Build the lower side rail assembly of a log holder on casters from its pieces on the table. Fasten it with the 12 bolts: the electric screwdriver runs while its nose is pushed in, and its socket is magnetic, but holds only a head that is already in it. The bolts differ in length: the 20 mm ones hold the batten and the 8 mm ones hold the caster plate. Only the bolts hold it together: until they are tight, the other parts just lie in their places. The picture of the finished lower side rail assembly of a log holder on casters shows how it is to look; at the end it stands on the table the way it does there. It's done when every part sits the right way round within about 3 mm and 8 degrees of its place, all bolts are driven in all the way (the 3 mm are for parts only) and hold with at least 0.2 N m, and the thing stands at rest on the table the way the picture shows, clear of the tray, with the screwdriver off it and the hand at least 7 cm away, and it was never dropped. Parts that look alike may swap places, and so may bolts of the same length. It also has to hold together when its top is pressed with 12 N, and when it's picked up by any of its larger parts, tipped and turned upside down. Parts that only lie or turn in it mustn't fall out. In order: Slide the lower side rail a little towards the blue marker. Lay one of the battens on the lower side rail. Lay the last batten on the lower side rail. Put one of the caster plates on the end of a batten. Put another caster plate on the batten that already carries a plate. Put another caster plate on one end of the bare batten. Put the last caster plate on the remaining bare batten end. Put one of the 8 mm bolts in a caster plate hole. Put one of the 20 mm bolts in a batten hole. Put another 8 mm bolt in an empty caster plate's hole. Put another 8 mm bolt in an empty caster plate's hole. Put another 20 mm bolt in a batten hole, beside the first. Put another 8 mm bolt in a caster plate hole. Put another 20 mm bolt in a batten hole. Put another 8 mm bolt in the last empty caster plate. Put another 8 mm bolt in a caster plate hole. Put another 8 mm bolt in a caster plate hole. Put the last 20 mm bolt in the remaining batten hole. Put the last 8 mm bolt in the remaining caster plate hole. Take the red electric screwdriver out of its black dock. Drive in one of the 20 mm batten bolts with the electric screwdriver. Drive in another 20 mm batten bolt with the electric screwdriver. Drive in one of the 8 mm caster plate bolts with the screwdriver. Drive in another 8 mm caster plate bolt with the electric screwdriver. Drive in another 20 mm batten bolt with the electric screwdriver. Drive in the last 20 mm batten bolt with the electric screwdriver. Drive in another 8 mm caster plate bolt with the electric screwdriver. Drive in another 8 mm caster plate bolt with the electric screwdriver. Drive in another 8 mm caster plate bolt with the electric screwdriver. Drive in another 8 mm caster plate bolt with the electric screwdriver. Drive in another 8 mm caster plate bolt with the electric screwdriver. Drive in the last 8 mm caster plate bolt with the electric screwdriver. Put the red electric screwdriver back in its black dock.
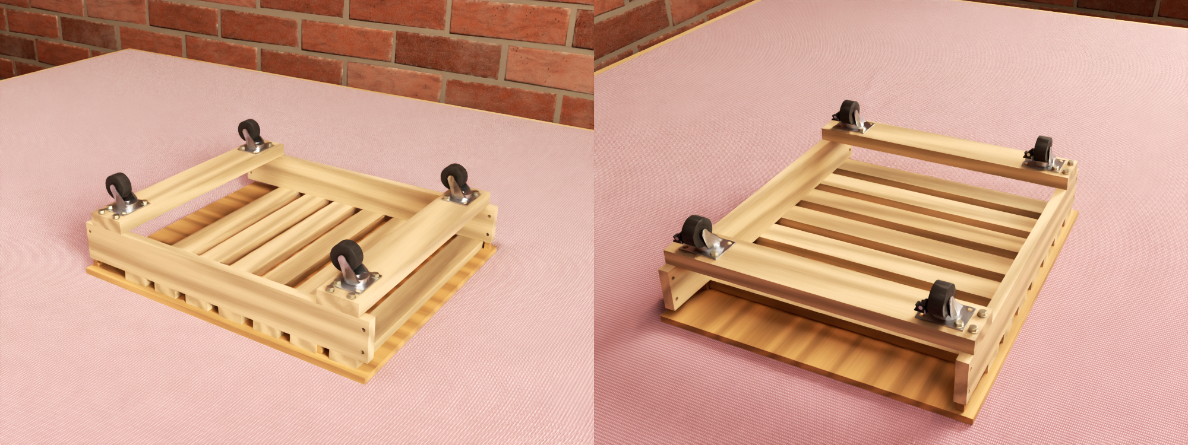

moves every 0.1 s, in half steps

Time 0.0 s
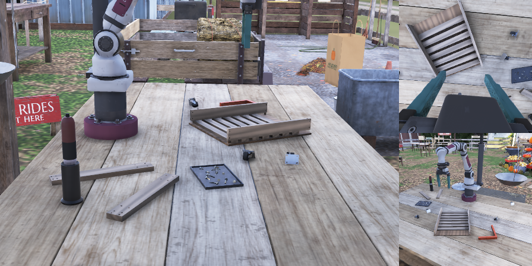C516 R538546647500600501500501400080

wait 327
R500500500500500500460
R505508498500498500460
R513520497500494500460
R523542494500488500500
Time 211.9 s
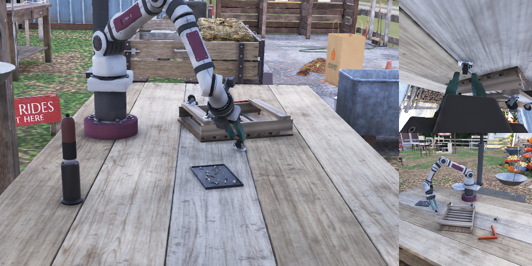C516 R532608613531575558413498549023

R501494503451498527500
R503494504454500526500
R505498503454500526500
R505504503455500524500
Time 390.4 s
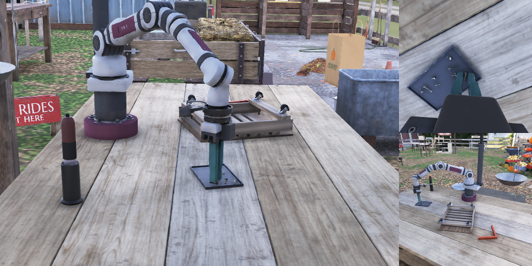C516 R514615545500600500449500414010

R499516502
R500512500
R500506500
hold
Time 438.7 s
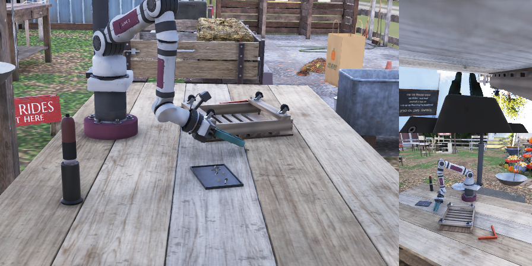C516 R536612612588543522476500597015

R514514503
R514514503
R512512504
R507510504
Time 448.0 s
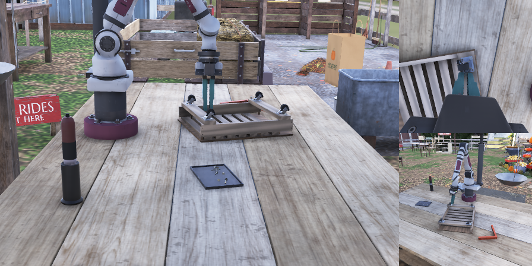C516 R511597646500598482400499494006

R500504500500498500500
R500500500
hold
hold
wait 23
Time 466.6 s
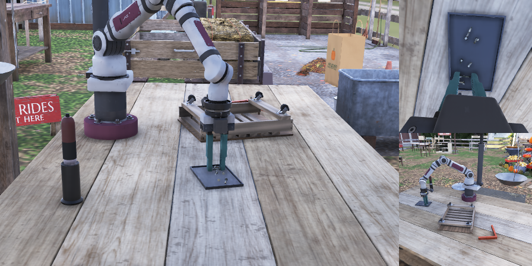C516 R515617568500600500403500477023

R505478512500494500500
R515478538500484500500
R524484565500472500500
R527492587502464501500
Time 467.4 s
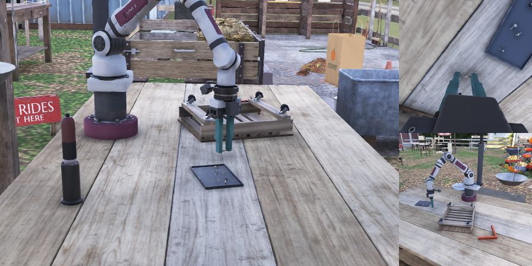C516 R521613597500600498421498439023

R503514566503474499500
R504522538502484501500
R503524517
R502516505
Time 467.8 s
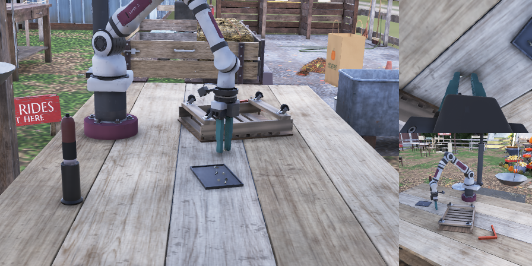C516 R521616606499600499429499429023

hold
hold
hold
hold
R500500500500500500514
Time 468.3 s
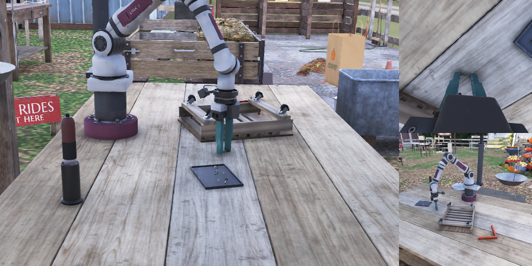C516 R521618607500600499429499429023

R500500500500500500506
hold
hold
hold
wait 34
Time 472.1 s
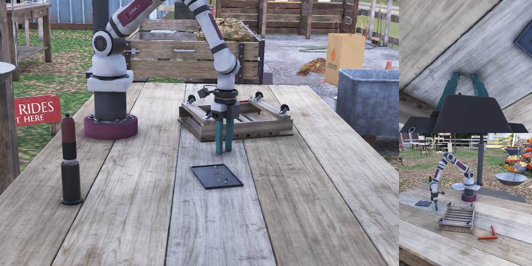C516 R521618607500600499429499429029

R500492500502496501500
R500482500501490503486
R499480506501474512500
R496484512500454522500
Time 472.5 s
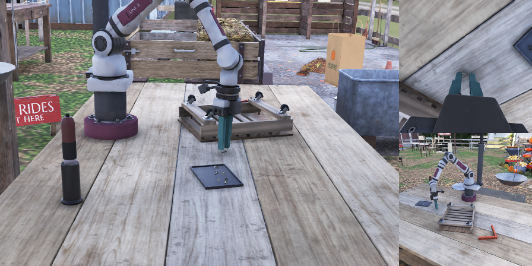C516 R521614608494600499440496420015

R494490513499444529500
R495496511500442531500
R496496507499442533500
R496496505499442533500
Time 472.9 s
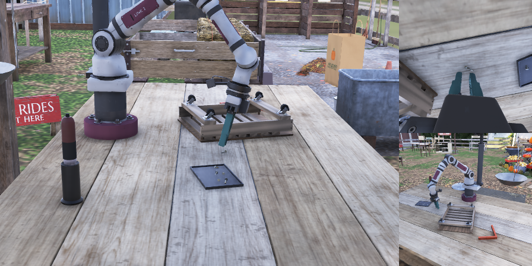C516 R520613609473596492482486403015

R497496501498444535500
R499494497496444536500
R504492495496446536500
R509494495495446538500
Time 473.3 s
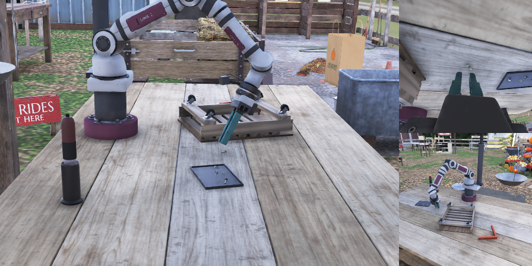C516 R520611609455586475526485405015

R514496498493448541500
R518494500492450543500
R521492503490452542500
R522494511490456542500
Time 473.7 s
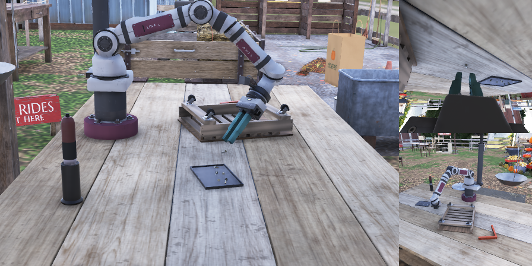C516 R524610609445568452562495422015

R513502509491468531500
R502510501493482519500
R499510497
R498506499499498502500
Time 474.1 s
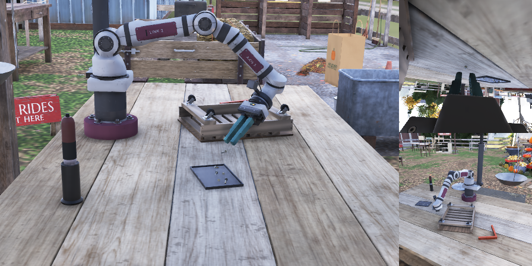C516 R525611610443559443571500429015

hold
hold
hold
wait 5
R497504496
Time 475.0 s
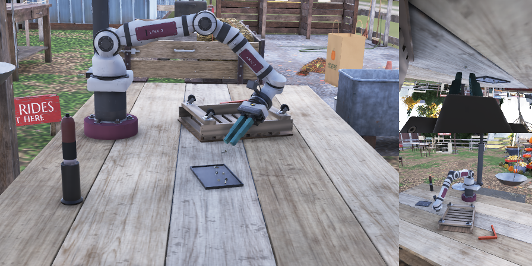C516 R525611610443559443571500430015

R495512493
R491516491
R489514490
R490512493
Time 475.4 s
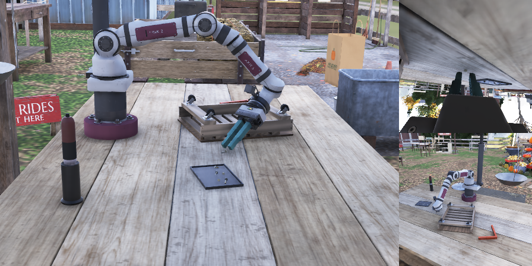C516 R523614608443559443571500429015

R492512494
R495510496
hold
R500500500
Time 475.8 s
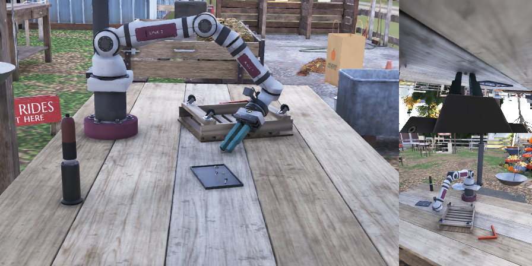C516 R522616607443559443571500430015

hold
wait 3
R500500500500500500492
hold
hold
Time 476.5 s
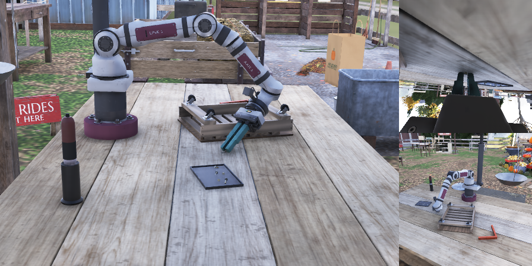C516 R522616607443559443571500430007

hold
R500500500500500500497
hold
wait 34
R500490500
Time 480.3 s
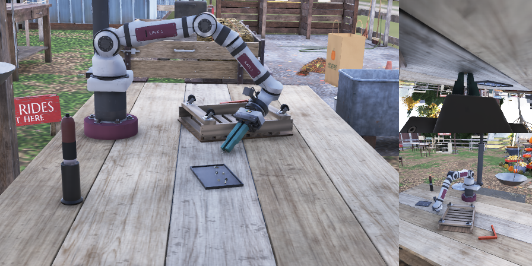C516 R522615607443559443571500430006

R500476500
R500454504499502497500
R501434512496504494500
R506434529488508483500
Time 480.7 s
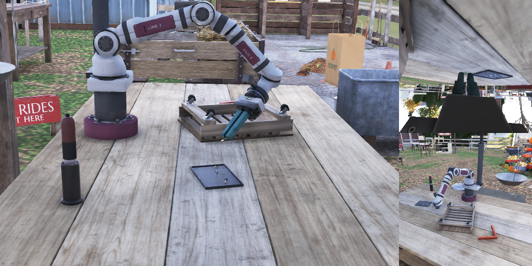C516 R522607608444560443570497429006

R513446551480512472500
R517460573473518460500
R521474588471524450500
R517482597472528444500
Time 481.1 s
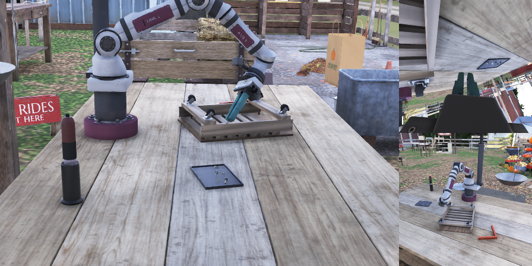C516 R526597625457564437552461424006

R510482603475528443500
R501484603479530443500
R495488600482532442500
R489490599486534442500
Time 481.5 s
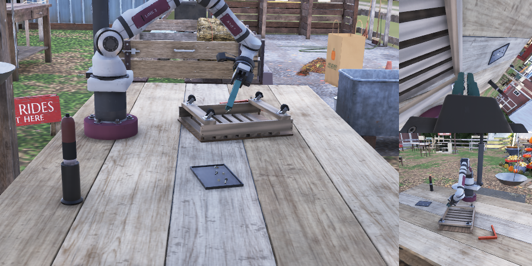C516 R526594644470569434518436425006

R484488597491534442500
R476486593495536442500
R468486591497538443500
R466488588501538445500
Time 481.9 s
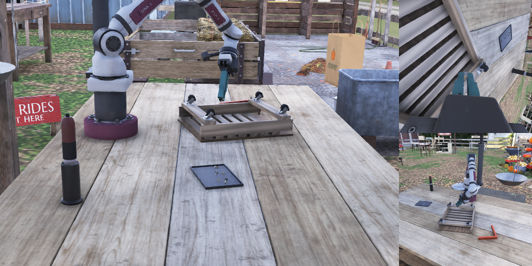C516 R521591664484575435471434431006

R463492584502540445500
R456492581506542447500
R450490578510542449500
R448488575511544450500
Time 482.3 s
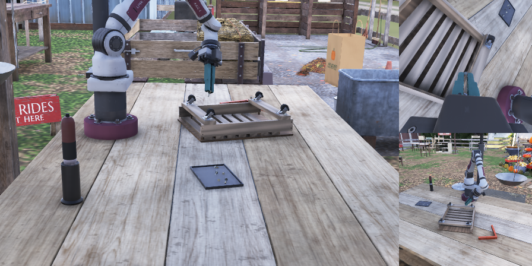C516 R510589683499581441426460446006

R447486572514546453500
R443488566517546457500
R440494559518544460500
R448514541513536469500
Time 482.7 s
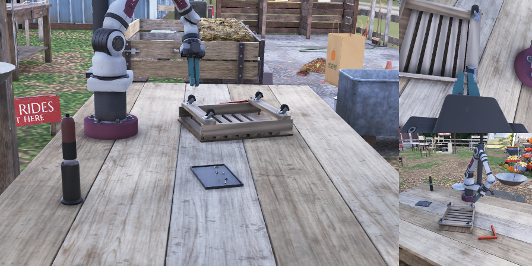C516 R498587696509585449405492471006

R463536524510526480500
R481542511507514490500
R495536502
R498520499
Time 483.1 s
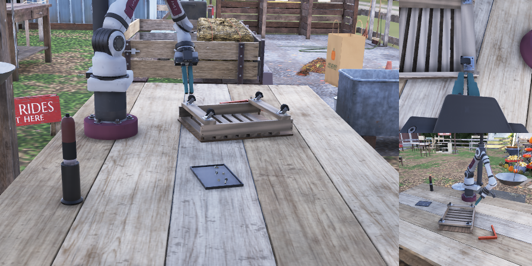C516 R495594698510586451402500479006

R500508500
R500502500
hold
hold
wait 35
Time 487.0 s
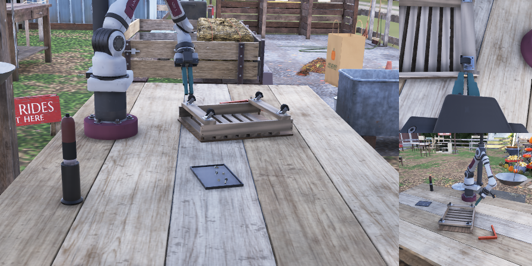C516 R495595698510587451402500479006

R501504498
R503506495
R503508495498500499500
R502508496
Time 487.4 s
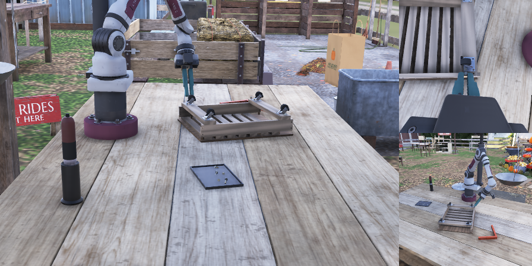C516 R495597697510586450402500479006

R501504498
hold
hold
R500500500
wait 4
R498500499
R498504499
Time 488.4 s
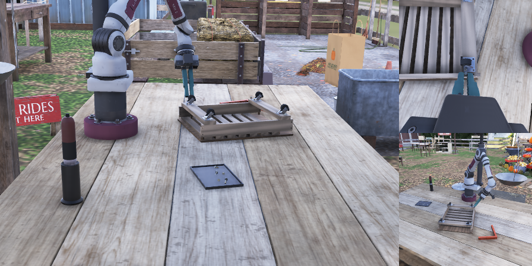C516 R495597697510586450402500479006

R498508499
hold
R500502500
hold
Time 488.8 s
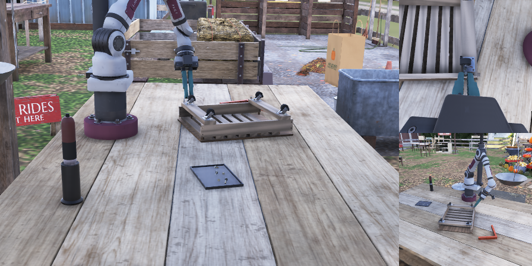C516 R495598696510586450402500479006

hold
hold
hold
R500502500
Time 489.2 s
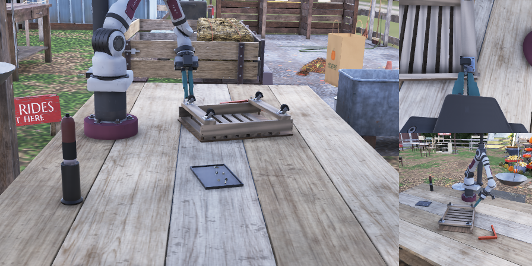C516 R495598697510586450402500479006

R500508500
R500512500
R501514498
R501512498
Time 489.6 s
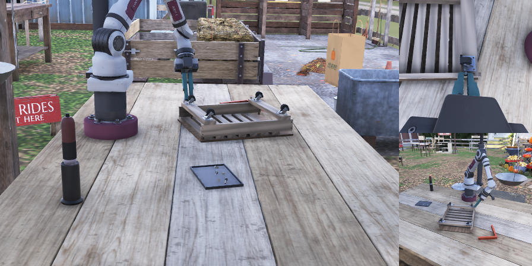C516 R495600696510586450402500479006

hold
hold
hold
hold
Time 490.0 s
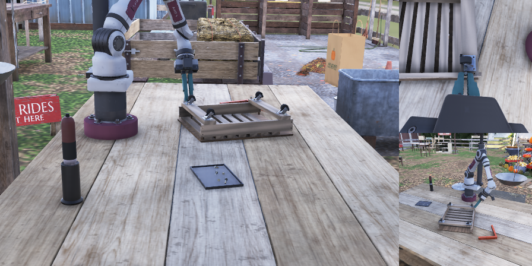C516 R495601697510586450402500479006

hold
R501502498498500499503
hold
hold
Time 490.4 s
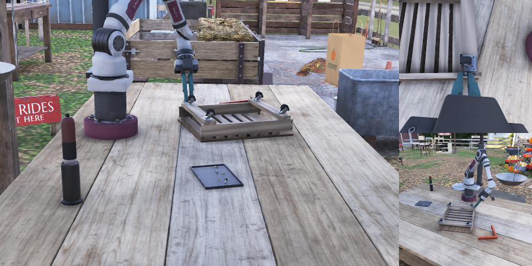C516 R495601696510586450402500479008

hold
hold
hold
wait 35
R500496500
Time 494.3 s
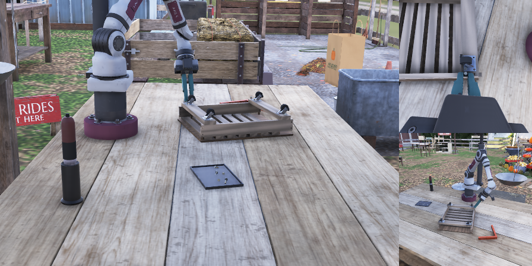C516 R495601696511586450402500479008

R499486502
R499474502501502503500
R499462497500504504500
R499458484500508509505
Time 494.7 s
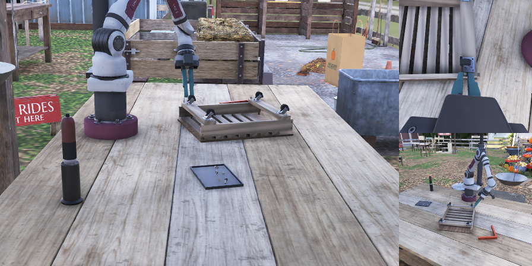C516 R495597697509586450402499480008

R496462462503518521500
R492468443507530535500
R488472434516538544500
R484472437524542545497
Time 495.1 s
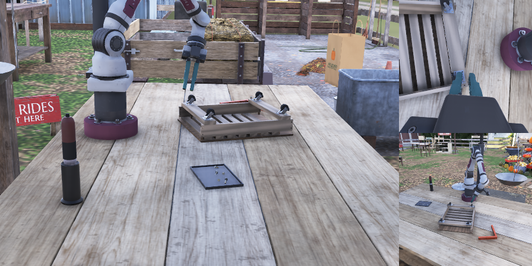C516 R494589688485588455402481495013

R489476446533544541500
R497480456539546535500
R509484464543546526500
R517488466547546518500
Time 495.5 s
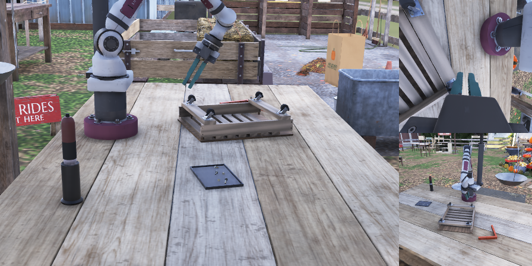C516 R493584677448586496415450518010

R526494466547546508500
R536500464547548499500
R545504458546548492500
R555510447542548483500
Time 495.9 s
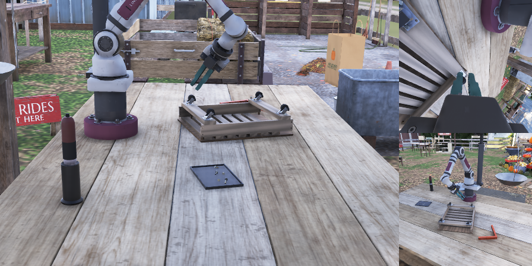C516 R499583670452578540424440525010

R561514434537550474500
R560518423533550469500
R553522415525548468500
R545524408517546466500
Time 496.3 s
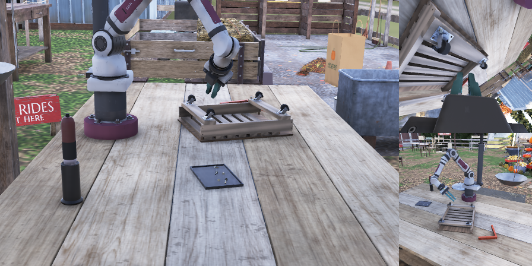C516 R514586653492567574424447539010

R541526404511544468500
R536528400506542470500
R529528401502540470500
R523528400499540470500
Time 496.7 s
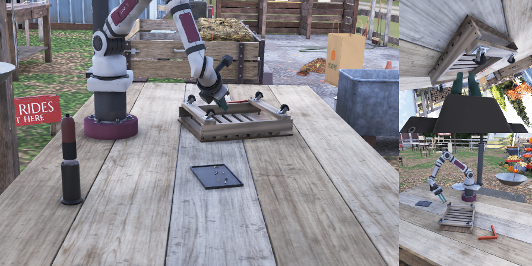C516 R522591632531558576429461559010

R513526397495540473500
R506524394492538476500
R497524394489536477500
R488526394488536479500
